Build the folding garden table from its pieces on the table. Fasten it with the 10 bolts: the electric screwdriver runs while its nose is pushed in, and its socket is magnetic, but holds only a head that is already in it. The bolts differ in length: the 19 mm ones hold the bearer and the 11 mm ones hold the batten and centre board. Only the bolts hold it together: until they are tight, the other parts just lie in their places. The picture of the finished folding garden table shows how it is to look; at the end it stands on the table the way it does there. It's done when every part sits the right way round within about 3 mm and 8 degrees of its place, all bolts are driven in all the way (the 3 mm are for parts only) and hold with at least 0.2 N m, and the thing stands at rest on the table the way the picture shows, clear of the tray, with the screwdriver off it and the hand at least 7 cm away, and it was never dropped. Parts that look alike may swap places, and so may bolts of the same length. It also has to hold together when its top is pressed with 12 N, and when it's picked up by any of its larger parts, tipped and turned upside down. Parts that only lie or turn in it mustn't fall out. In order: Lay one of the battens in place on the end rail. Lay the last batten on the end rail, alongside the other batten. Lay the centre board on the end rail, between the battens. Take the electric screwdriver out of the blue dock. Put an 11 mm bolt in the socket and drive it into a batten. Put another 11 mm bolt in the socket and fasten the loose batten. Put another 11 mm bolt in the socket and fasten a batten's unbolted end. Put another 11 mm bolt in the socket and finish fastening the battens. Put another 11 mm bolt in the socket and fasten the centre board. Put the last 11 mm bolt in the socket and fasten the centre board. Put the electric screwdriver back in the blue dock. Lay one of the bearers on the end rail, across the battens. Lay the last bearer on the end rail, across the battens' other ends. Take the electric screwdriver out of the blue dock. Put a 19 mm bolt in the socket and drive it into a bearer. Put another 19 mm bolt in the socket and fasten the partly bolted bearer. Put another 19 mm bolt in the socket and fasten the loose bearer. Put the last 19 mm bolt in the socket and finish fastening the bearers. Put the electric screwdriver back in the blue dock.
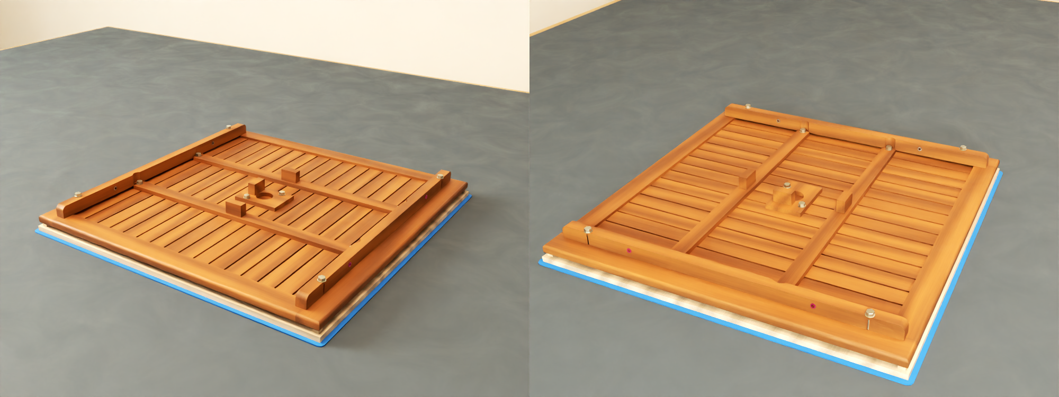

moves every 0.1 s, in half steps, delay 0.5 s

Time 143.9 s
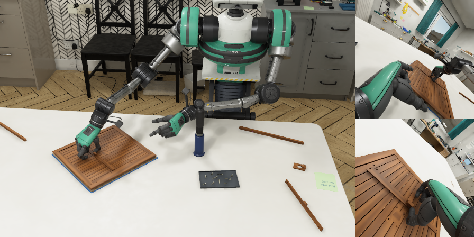C532 R407751578491599505438498422020t518519607i517565608m506543574r490540566l479539560e460705674 L473733604405531501503507600072t515512623i515394624m506456575r490460566l478461560e600717650

Rt499499501
Rt499499501
hold
Rt499499500
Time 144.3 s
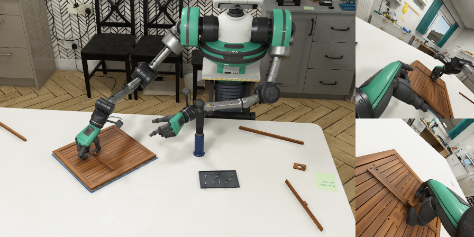C532 R407751578491599505438498422020t518519607i517565608m506543574r490540566l479539560e460705674 L473733604405531501503507600072t515512623i515394624m506456575r490460566l478461560e600717650

hold
hold
Rt499501499
Rt499499501
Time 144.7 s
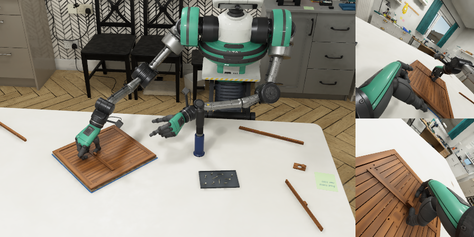C532 R407751578491599505438498422020t518519607i517565608m506543574r490540566l479539560e460705674 L473733604405531501503507600072t515512623i515394624m506456575r490460566l478461560e600717650

Rt499501499
Rt499499501
Rt499501499
Rt499499501
Rt499501499
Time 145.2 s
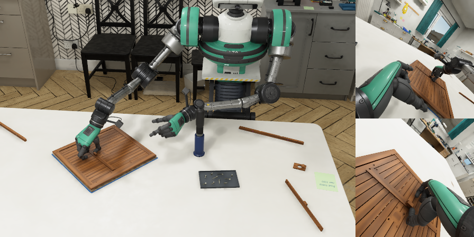C532 R407751578491599505438498422020t518519607i517565608m506543574r490540566l479539560e460705674 L473733604405531501503507600072t515512623i515394624m506456575r490460566l478461560e600717650

Rt499499500
Rt499499500
hold
Rt499499501
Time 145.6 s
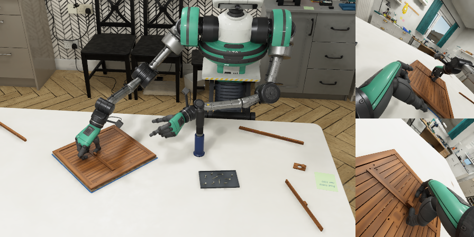C532 R407751578491599505438498422020t518519607i517565608m506543574r490540566l479539560e460705674 L473733604405531501503507600072t515512623i515394624m506456575r490460566l478461560e600717650

Rt499501499
Rt499499501
Rt499501499
Rt499499501
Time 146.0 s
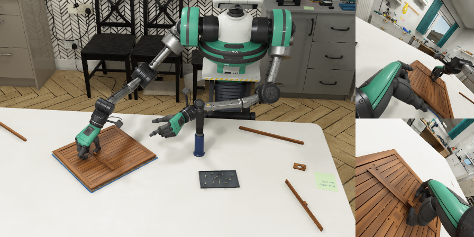C532 R407751578491599505438498422020t518519607i517565608m506543574r490540566l479539560e460705674 L473733604405531501503507600072t515512623i515394624m506456575r490460566l478461560e600717650

Rt499501499
Rt499499500
Rt499501499
Rt499499501
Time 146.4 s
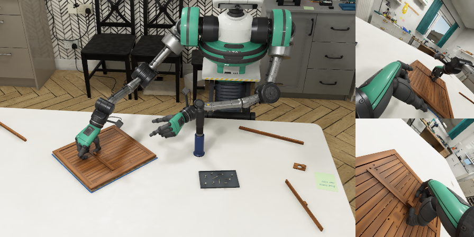C532 R407751578491599505438498422020t518519607i517565608m506543574r490540566l479539560e460705674 L473733604405531501503507600072t515512623i515394624m506456575r490460566l478461560e600717650

Rt499501500
Rt499499501
Rt499499500
hold
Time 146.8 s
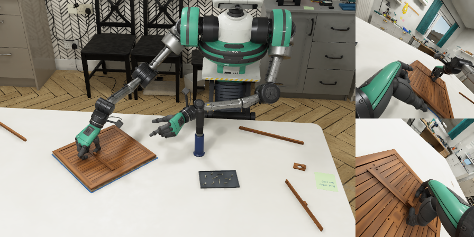C532 R407751578491599505438498422020t518519607i517565608m506543574r490540566l479539560e460705674 L473733604405531501503507600072t515512623i515394624m506456575r490460566l478461560e600717650

hold
Rt499499500
Rt499501499
Rt499499501
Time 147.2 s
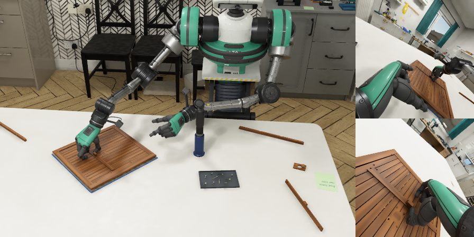C532 R407751578491599505438498422019t518520607i517565608m506543574r490540566l479539560e460705674 L473733604405531501503507600072t515512623i515394624m506456575r490460566l478461560e600717650

Rt500501499
Rt499499501
Rt499501499
Rt499499501
Rt500501499
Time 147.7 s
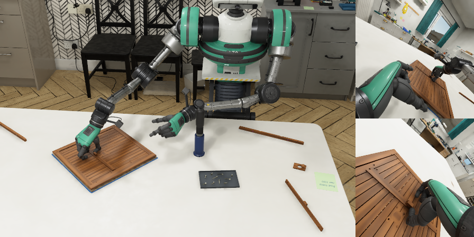C532 R407751578491599505438498422021t518518607i517565608m506543574r490540566l479539560e460705674 L473733604405531501503507600072t515512623i515394624m506456575r490460566l478461560e600717650

hold
Rt499499500
hold
hold
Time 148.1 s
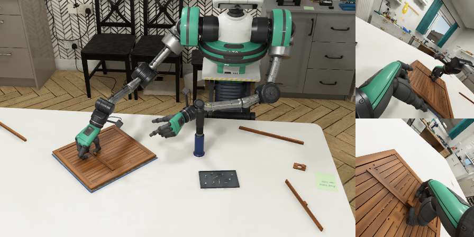C532 R407751578491599505438498422020t518519607i517565608m506543574r490540566l479539560e460705674 L473733604405531501503507600072t515512623i515394624m506456575r490460566l478461560e600717650

Rt499501499
Rt499499501
Rt500501500
Rt500499501
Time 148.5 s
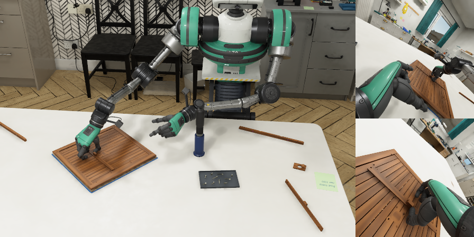C532 R407751578491599505438498422019t518520606i517565608m506543574r490540566l479539560e460705674 L473733604405531501503507600072t515512623i515394624m506456575r490460566l478461560e600717650

Rt500501499
Rt499499500
hold
hold
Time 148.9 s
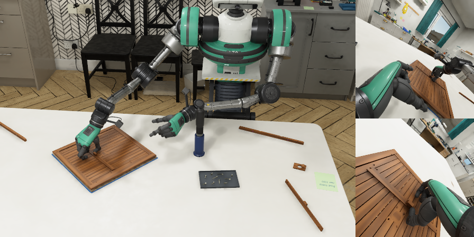C532 R407751578491599505438498422020t518519607i517565608m506543574r490540566l479539560e460705674 L473733604405531501503507600072t515512623i515394624m506456575r490460566l478461560e600717650

Rt499501499
Rt499499501
Rt499501499
Rt499499501
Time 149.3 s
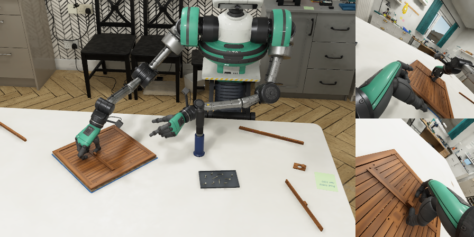C532 R407751578491599505438498422020t518519607i517565608m506543574r490540566l479539560e460705674 L473733604405531501503507600072t515512623i515394624m506456575r490460566l478461560e600717650

Rt500501499
Rt500499501
Rt500501499
Rt499499501
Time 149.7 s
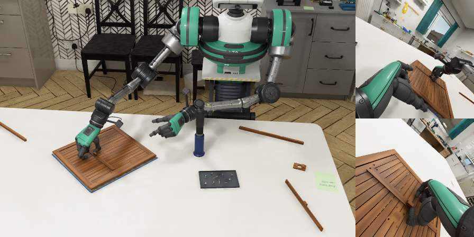C532 R407751578491599505438498422020t518519607i517565608m506543574r490540566l479539560e460705674 L473733604405531501503507600072t515512623i515394624m506456575r490460566l478461560e600717650

Rt499501499
hold
Rt499499500
hold
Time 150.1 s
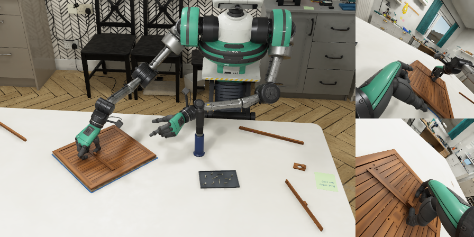C532 R407751578491599505438498422020t518519607i517565608m506543574r490540566l479539560e460705674 L473733604405531501503507600072t515512623i515394624m506456575r490460566l478461560e600717650

hold
Rt499499501
Rt500501499
Rt499499501
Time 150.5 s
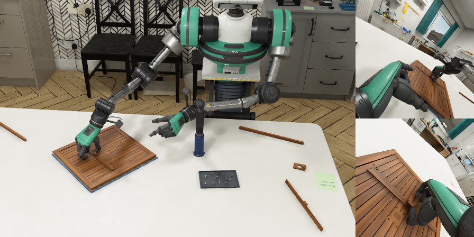C532 R407751578491599505438498422019t518520606i517565608m506543574r490540566l479539560e460705674 L473733604405531501503507600072t515512623i515394624m506456575r490460566l478461560e600717650

Rt500501499
Rt500499501
Rt500501499
Rt500499501
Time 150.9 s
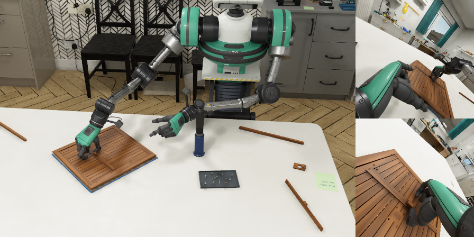C532 R407751578491599505438498422021t518518607i517565608m506543574r490540566l479539560e460705674 L473733604405531501503507600072t515512623i515394624m506456575r490460566l478461560e600717650

Rt500501499
Rt499499500
Rt499501499
Rt499499501
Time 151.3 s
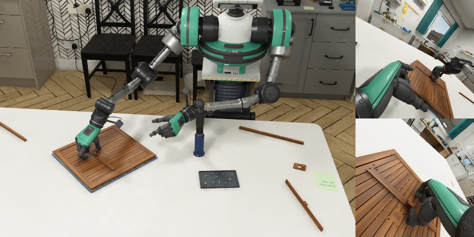C532 R407751578491599505438498422020t518519607i517565608m506543574r490540566l479539560e460705674 L473733604405531501503507600072t515512623i515394624m506456575r490460566l478461560e600717650

Rt500501500
Rt499499501
Rt500501499
Rt499499500
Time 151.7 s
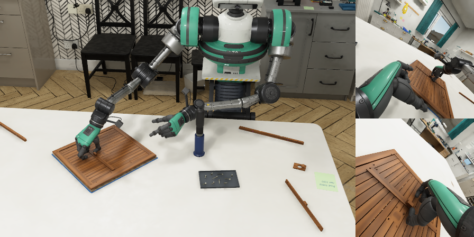C532 R407751578491599505438498422020t518519607i517565608m506543574r490540566l479539560e460705674 L473733604405531501503507600072t515512623i515394624m506456575r490460566l478461560e600717650

hold
hold
hold
Rt500501499
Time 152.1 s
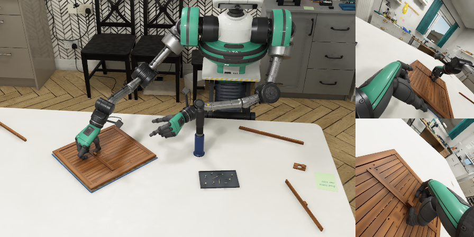C532 R407751578491599505438498422020t518519607i517565608m506543574r490540566l479539560e460705674 L473733604405531501503507600072t515512623i515394624m506456575r490460566l478461560e600717650

Rt499499501
Rt500501499
Rt499499501
Rt500501499
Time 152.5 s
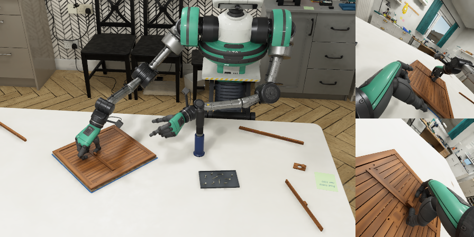C532 R407751578491599505438498422020t518519607i517565608m506543574r490540566l479539560e460705674 L473733604405531501503507600072t515512623i515394624m506456575r490460566l478461560e600717650

Rt500499501
Rt500501499
Rt499499501
Rt500501499
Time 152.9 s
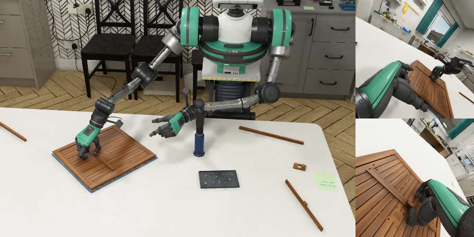C532 R407751578491599505438498422020t518519607i517565608m506543574r490540566l479539560e460705674 L473733604405531501503507600072t515512623i515394624m506456575r490460566l478461560e600717650

hold
Rt499499500
hold
hold
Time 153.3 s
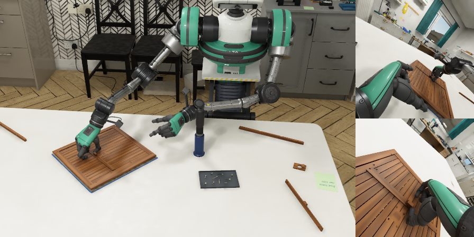C532 R407751578491599505438498422020t518519607i517565608m506543574r490540566l479539560e460705674 L473733604405531501503507600072t515512623i515394624m506456575r490460566l478461560e600717650

Rt499499501
Rt500501499
R499496502t499499501
R499488502t500501499
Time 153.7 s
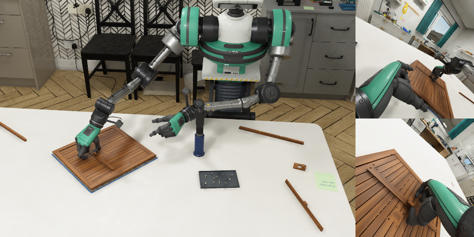C532 R407751578491599505438498422020t518519606i517565608m506543574r490540566l479539560e460705674 L473733604405531501503507600072t515512623i515394624m506456575r490460566l478461560e600717650

R499476502t500499501
R500462500t500501499
R500456500t500499501
R500460500t500501499
